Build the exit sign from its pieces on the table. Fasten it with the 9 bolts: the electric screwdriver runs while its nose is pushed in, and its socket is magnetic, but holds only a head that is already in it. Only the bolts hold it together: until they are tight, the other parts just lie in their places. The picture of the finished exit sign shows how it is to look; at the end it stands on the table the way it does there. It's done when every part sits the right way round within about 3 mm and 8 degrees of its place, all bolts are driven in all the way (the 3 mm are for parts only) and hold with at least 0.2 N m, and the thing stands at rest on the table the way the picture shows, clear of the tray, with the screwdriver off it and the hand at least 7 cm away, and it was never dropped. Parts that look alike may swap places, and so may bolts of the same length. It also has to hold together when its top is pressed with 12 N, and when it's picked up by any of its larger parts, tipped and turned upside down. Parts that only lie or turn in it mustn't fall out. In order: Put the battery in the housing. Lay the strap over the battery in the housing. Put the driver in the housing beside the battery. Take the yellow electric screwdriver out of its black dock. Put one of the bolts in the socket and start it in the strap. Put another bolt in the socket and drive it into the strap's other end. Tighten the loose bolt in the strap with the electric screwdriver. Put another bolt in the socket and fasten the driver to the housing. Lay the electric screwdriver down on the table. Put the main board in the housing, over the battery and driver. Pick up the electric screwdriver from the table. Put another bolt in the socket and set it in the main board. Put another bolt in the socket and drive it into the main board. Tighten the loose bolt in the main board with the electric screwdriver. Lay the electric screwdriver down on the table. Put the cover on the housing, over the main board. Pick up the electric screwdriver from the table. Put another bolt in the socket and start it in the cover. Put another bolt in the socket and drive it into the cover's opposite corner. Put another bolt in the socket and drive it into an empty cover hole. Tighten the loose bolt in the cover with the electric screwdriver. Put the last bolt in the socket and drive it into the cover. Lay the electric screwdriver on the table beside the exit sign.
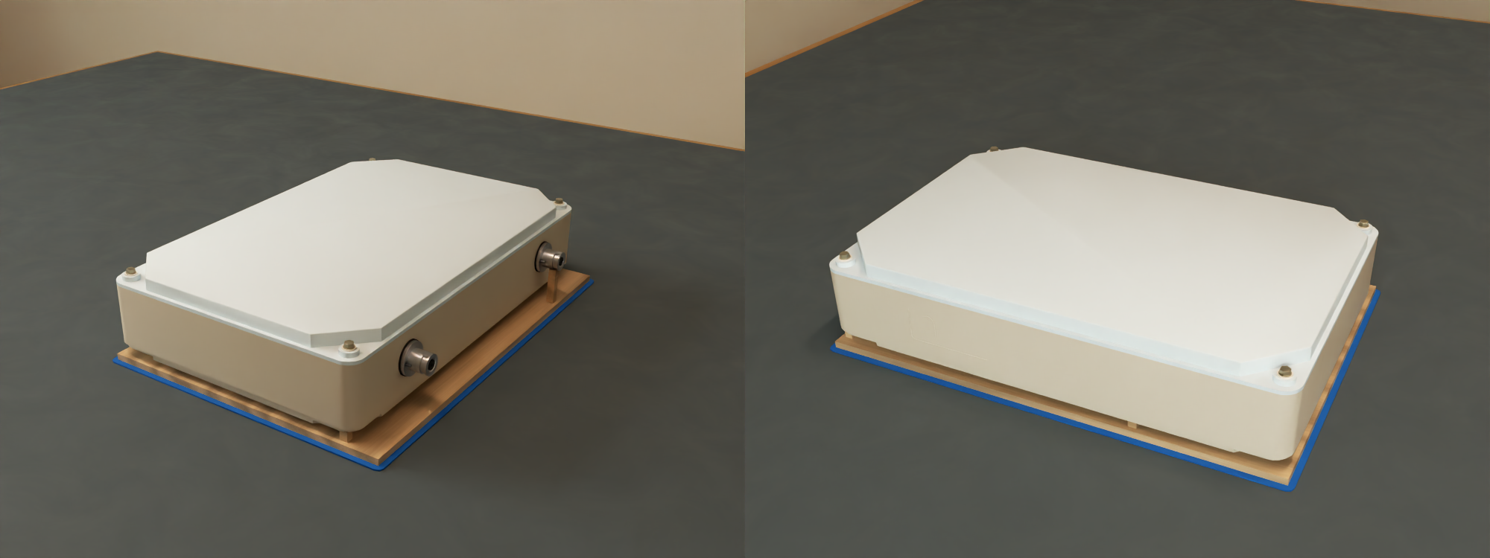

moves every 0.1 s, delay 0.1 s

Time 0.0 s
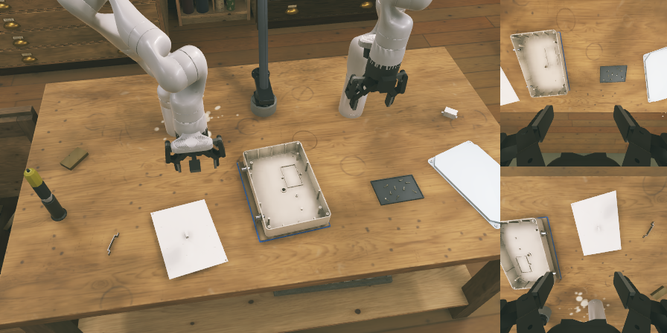C552 R467709410501600502401501485085e409619462 L578688443500600499599500513085e609606516

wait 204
R499497501500501500481
R496488502500503500500
R492484504500507500500
R487493507500513500500
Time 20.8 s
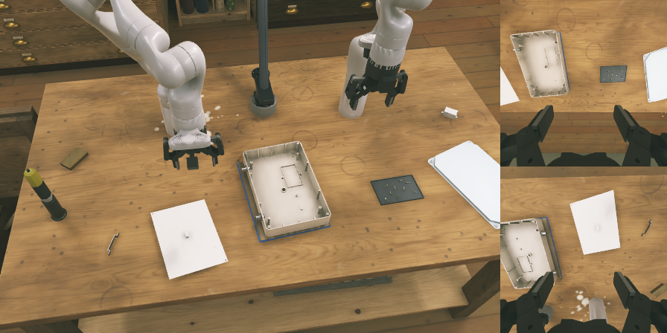C552 R466706411501600501401501488080e410618464 L578688443500600499599500513085e609606516

R481504509500518500500
R478509509500520500500
R477509509500520500500
R477511510500519500500
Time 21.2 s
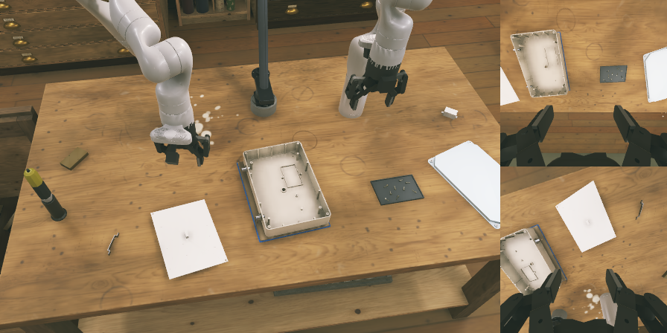C552 R458707414501600501401501514066e409614472 L578688443500600499599500513085e609606516

R478511510500519500500
R478510511500519500500
R478509511500520500500
R478508510500519499500
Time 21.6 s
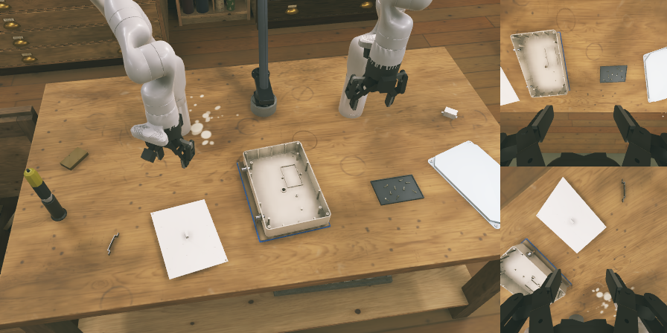C552 R448712419501600501409501542066e409611481 L578688443500600499599500513085e609606516

R478508511500519499500
R477510512500519500500
R479510512500519500500
R478510511500520500500
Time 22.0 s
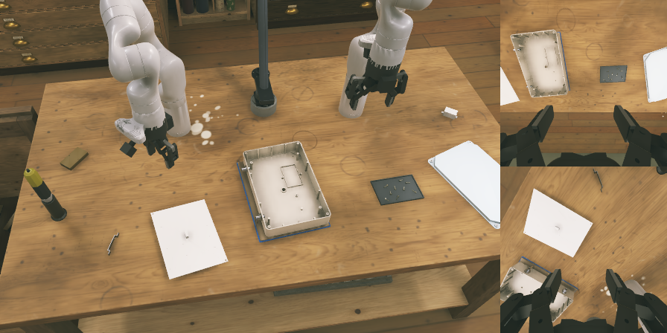C552 R439716424502600500425501566066e411608490 L578688443500600499599500513085e609606516

R477509510500519500500
R477509510500519500500
R477509511500519500500
R478509511500519500500
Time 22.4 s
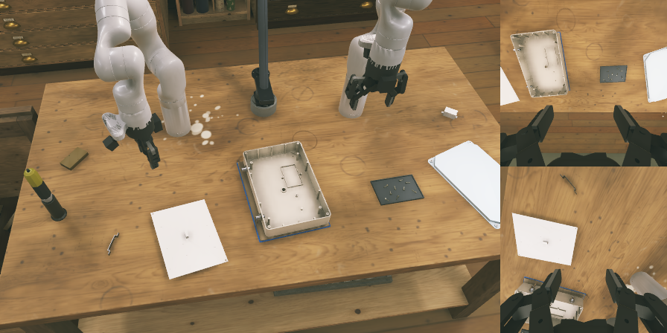C552 R430720428502600500447501585066e413607496 L578688443500600499599500513085e609606516

R479510510500519500500
R480510510500519500500
R479509509500520500500
R479509511500520500500
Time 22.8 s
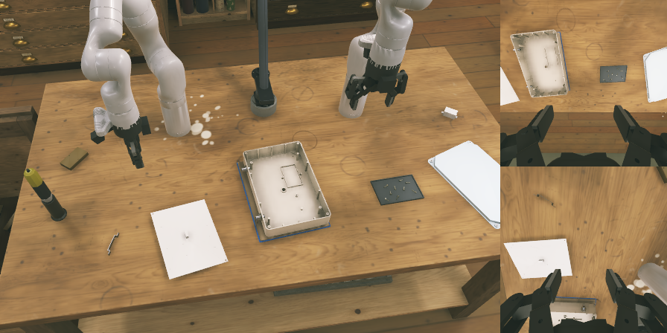C552 R421724433502600500473501596066e415606500 L578688443500600499599500513085e609606516

R478509511500519500500
R479509511500519500500
R478509510500519500500
R479510510500519501500
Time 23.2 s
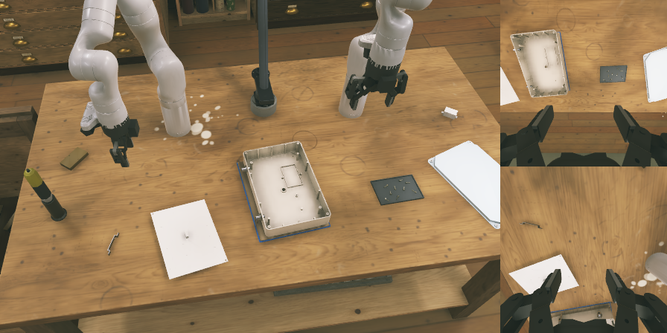C552 R412728437502600499502501600066e416605502 L578688443500600499599500513085e609606516

R478510509500519501500
R479511510500519500500
R478511511500520500500
R477510511500520500500
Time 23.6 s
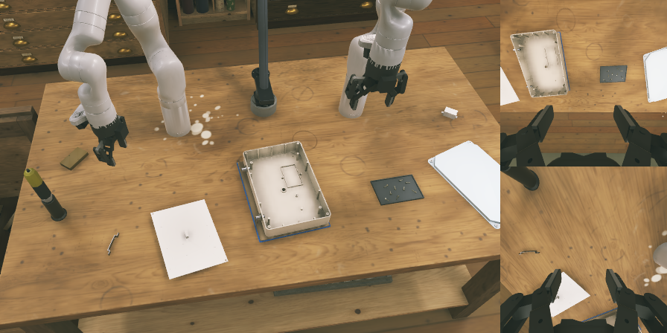C552 R403733441502600499531501595066e415606502 L578688443500600499599500513085e609606516

R477509511500519500500
R479510510500519501500
R480511510500519501500
R479511511500519500500e490502500
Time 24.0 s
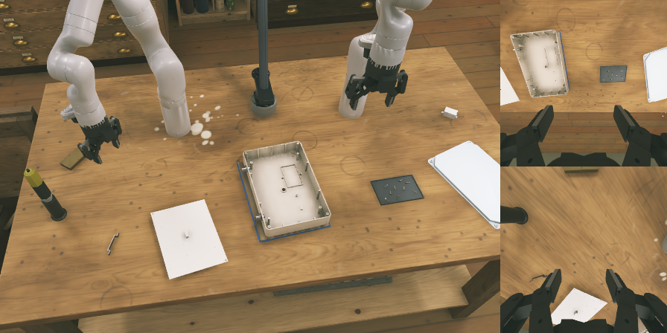C552 R393737445501600499557500582066e413606501 L578688443500600499599500513085e609606516

R478510511499519500500
R479510510500519501500
R479509510500519501500
R479509511500519500500
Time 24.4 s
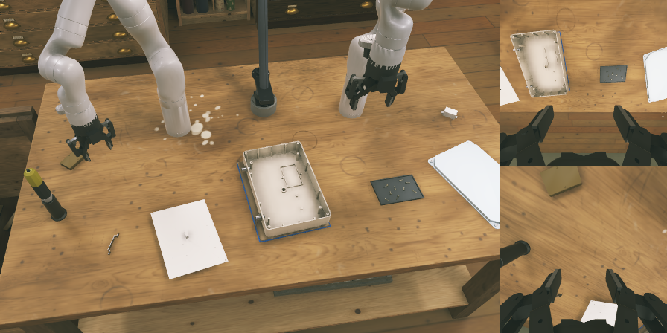C552 R384742450501600498578501563066e408607501 L578688443500600499599500513085e609606516

R478509512500520500500
R478510511500520501500
R478510510500519501500
R478510510500519500500
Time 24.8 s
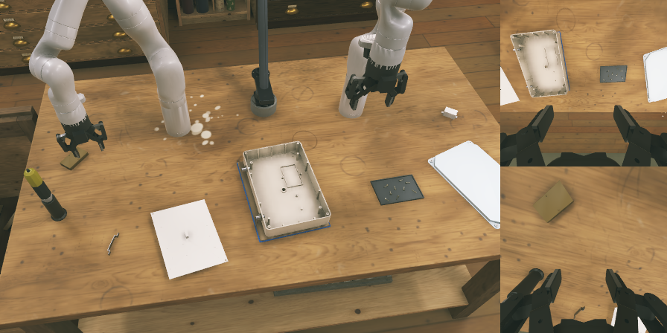C552 R375746454500600498593501538066e404609499 L578688443500600499599500513085e609606516

R478510510500519500500
R478510510500519501500
R478511511500519501500
R478511511500519501500
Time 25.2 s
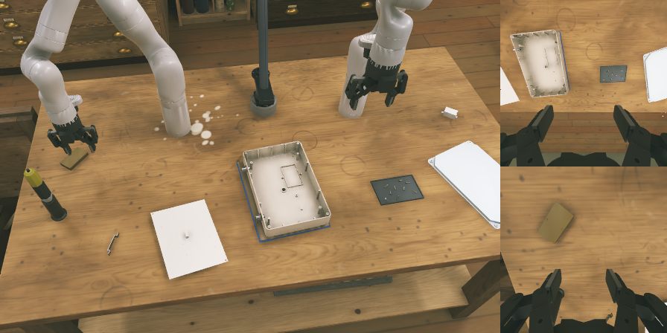C552 R365750459499600498599501510066e399611498 L578688443500600499599500513085e609606516

R479511510500520500500
R480511510500520500500
R478510511500519500500
R478509511500519501500
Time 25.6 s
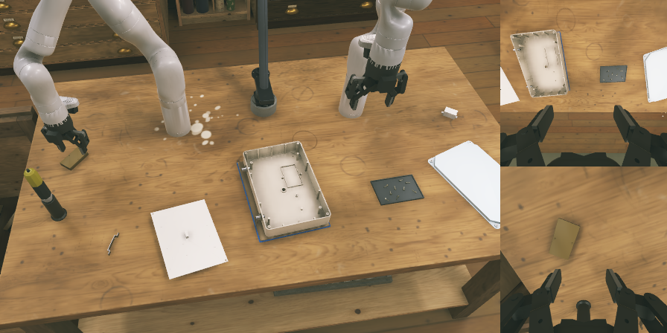C552 R356755463499600499598501481066e393613496 L578688443500600499599500513085e609606516

R478510511500519501500
R479513511500518500500e483509498
R481514510500516500500
R490516506500510500500
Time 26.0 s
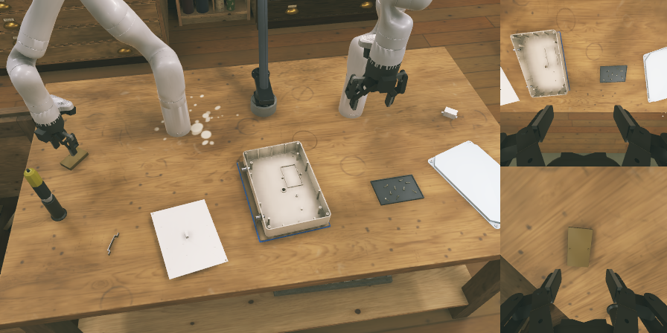C552 R347760468499600499589501455066e386617494 L578688443500600499599500513085e609606516

R496513501
R500507501
hold
hold
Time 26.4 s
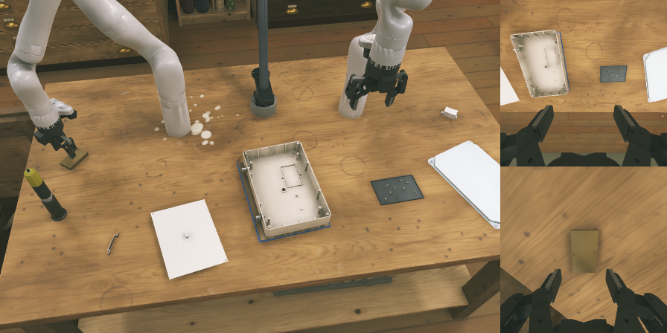C552 R345764469499600499586501450066e381620493 L578688443500600499599500513085e609606516

hold
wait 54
R500502500
R500510500501500500500
R501518501
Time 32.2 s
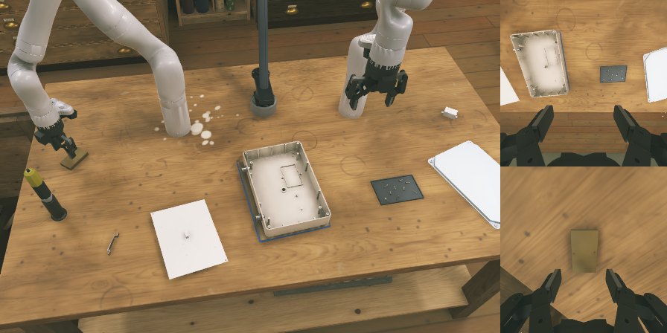C552 R345764469498600499586501450066e381619493 L578688443500600499599500513085e609606516

R501519501
R500516501
R500512500
R500509500
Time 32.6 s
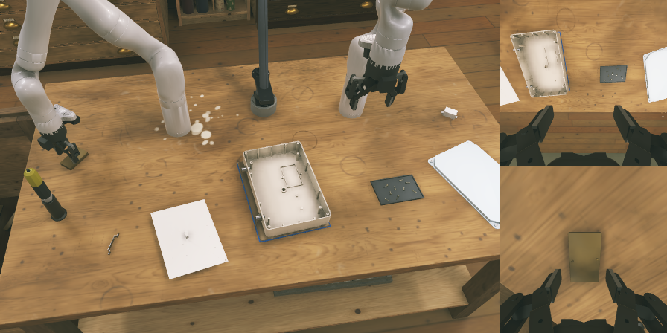C552 R345771469499600500586501450066e376623490 L578688443500600499599500513085e609606516

R500505499500500500500
R500503499
hold
hold
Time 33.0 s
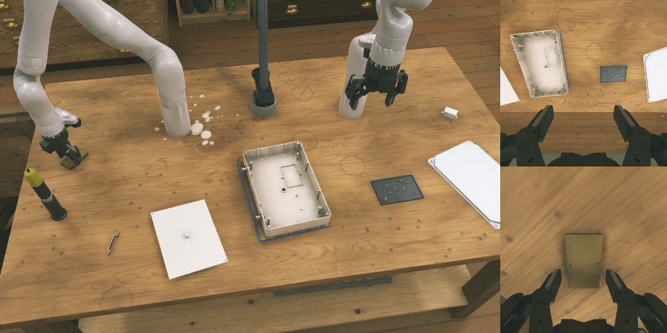C552 R345774469499600500586501450066e374625489 L578688443500600499599500513085e609606516

R500500500500500500460
R500500500500500500460
R500500500500500500460
R500500500500500500460
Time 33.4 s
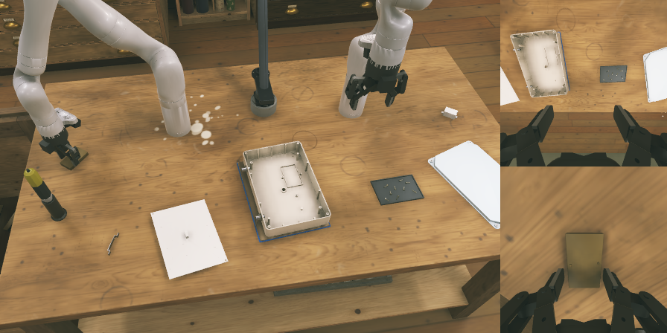C552 R345774469499600500586501450049e374625489 L578688443500600499599500513085e609606516

R500500501500500500490
R500500501500500500490
R500500500500500500490
R500500500
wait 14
R501494500
R503483499500499500500
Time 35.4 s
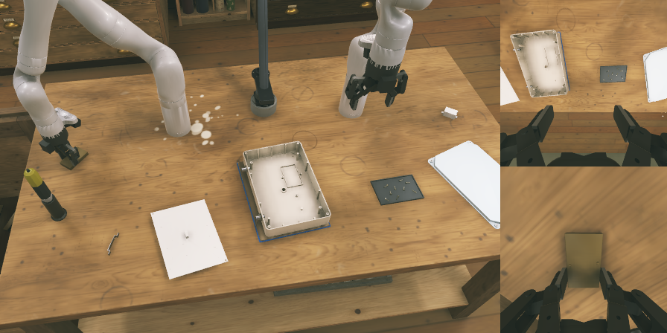C552 R345774469499600500586501450048e374625489 L578688443500600499599500513085e609606516

R510475495500494500500
R521473490501487500500
R529479486501483500500
R531487485500481500500
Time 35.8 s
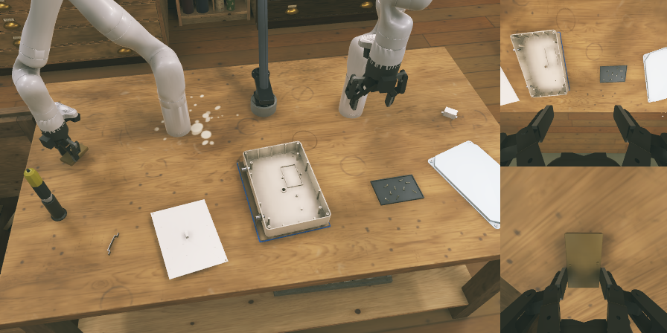C552 R350765467499600500591501458048e383619491 L578688443501600499599500513085e609606516

R533495486500481499500
R532496486500480500500
R531497484500480500500
R530499483500481499500
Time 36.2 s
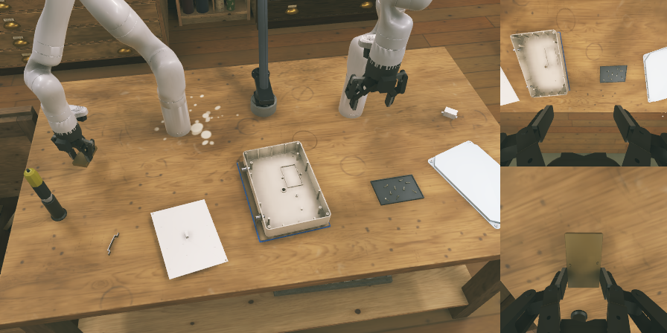C552 R363762461498600500599501486048e391615490 L578688443501600499599500513085e609606516

R531500482500481499500
R532500483500480499500
R531499483500480500500
R530497482500481500500
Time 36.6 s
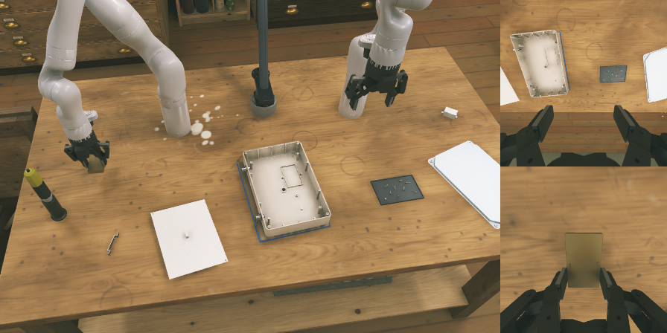C552 R377761453499600499599501515048e395614487 L578688443501600499599500513085e609606516

R530497481500481500500
R529498480500480500500e505500492
R530499480500480499500
R531498481500481499500
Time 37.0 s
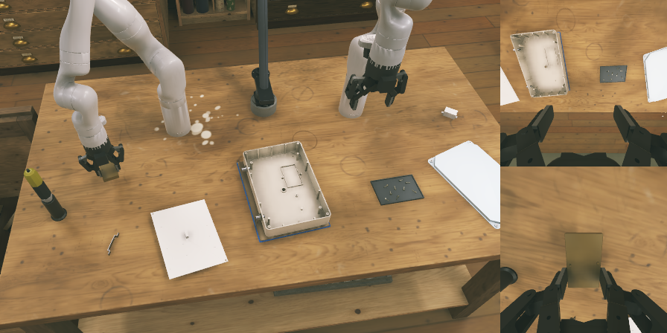C552 R390760446499600499590501543048e399613483 L578688443501600499599500513085e609606516

R531498482499481500500
R531499484499481500500
R532498487500480500500
R533497489500480499500
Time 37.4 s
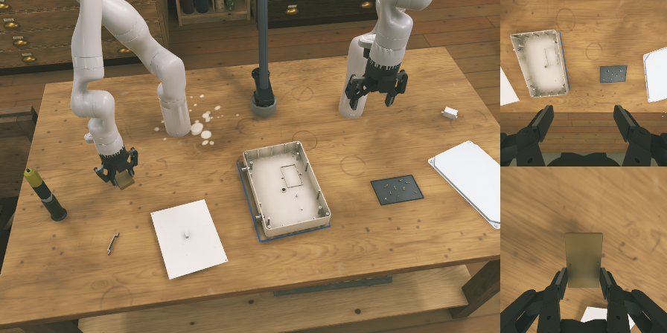C552 R403760438499600498574501567048e402614479 L578688443501600499599500513085e609606516

R533497490500480500500
R533499492500481500500
R533500493500481500500
R533500494500481499500
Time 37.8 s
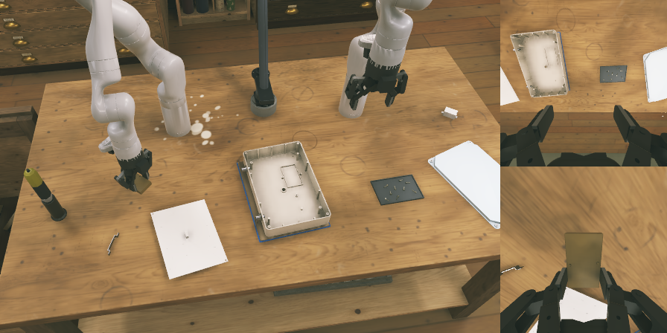C552 R417759434500600498552501586048e406614475 L578688443501600499599500513085e609606516

R535499494500480499500
R535499495500480500500
R535498498500481500500
R535497501500481500500
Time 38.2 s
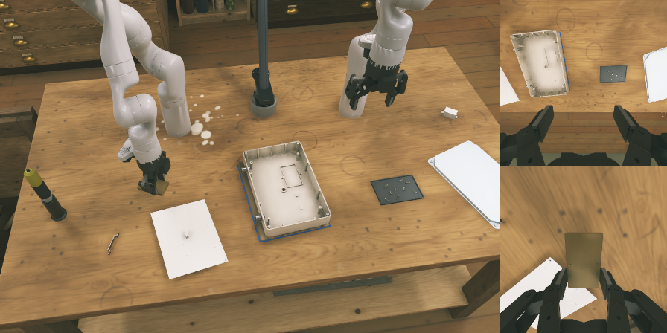C552 R432759432501600499525501597048e410615470 L578688443501600499599500513085e609606516

R535496503500480500500
R535496504500480500500
R534497505500481499500
R535498505500481499500
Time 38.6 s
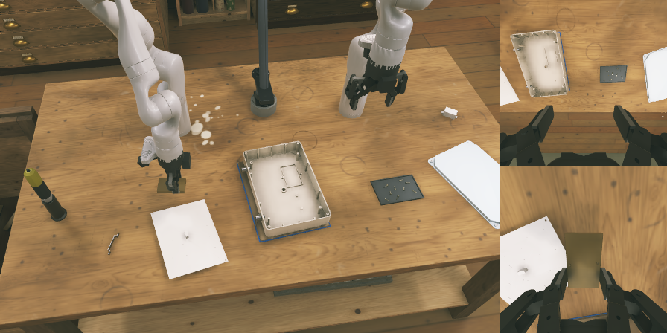C552 R447757433501600499496501600048e416615467 L578688443501600499599500513085e609606516

R536499505500480500500
R535499505501480500500
R535498507500481500500
R536497508500481500500
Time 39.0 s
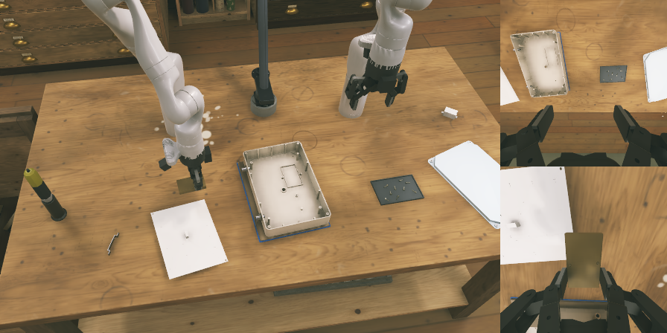C552 R461757435501600500467501594048e421616462 L578688443501600499599500513085e609606516

R536498510500480500500
R534499510500480500500e513507485
R533500510500481500500
R533500509500481500500
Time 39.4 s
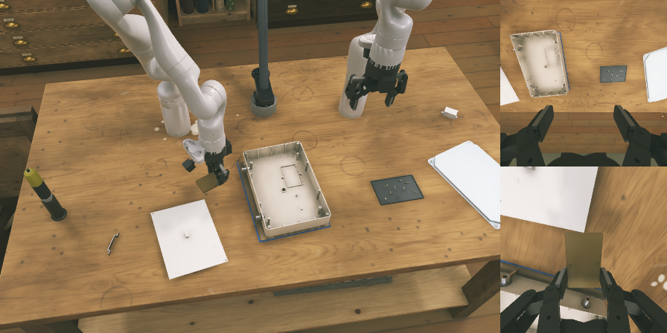C552 R476756439502600500441501581048e427618457 L578688443501600499599500513085e609606516

R534500509500480499500
R533500509500480500500
R533500510500481500500
R534499510500481500500
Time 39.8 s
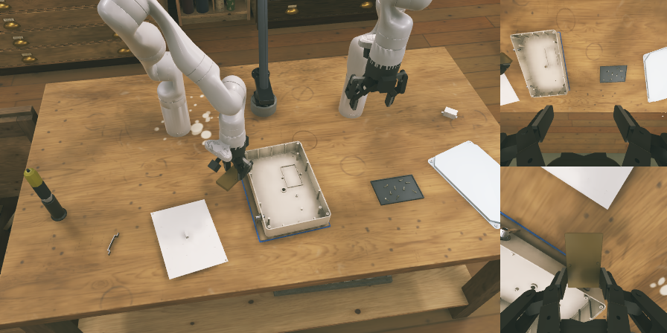C552 R490756443502600500420501560048e435622451 L578688443501600499599500513085e609606516

R535498511500480500500
R534497511500480500500
R534497512500481500500
R534498512500481500500
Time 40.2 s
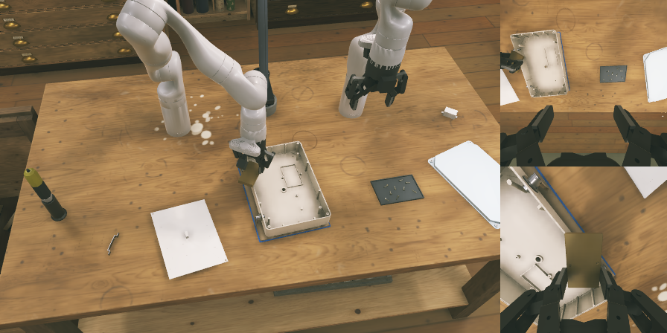C552 R505755447501600501406501535048e444626446 L578688443501600499599500513085e609606516

R533498511500480500500
R532499511500480500500
R532500511500481500500
R533500512500481500500
